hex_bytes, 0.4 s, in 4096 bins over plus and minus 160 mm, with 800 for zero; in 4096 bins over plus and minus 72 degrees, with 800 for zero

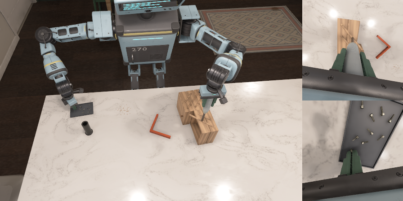R -515 1151 802, 0 100 -1, 63 -1 -78, 2. L 274 856 614, 0 100 -1, -100 0 -8, 32. Base. Camera 1166, -1 80 60, 100 1 0

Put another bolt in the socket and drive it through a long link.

800800800800800800FFF800800800800800800FD3800800800
